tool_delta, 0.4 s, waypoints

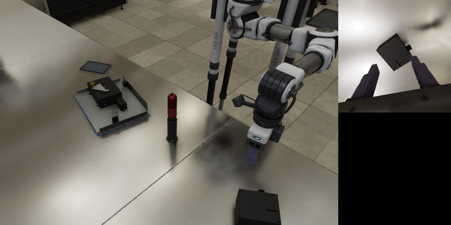R 235 589 529, -1 100 1, 55 0 84, 59. Base. Camera 856, 0 64 77, 100 0 0

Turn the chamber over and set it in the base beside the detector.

R500500500 B511530500
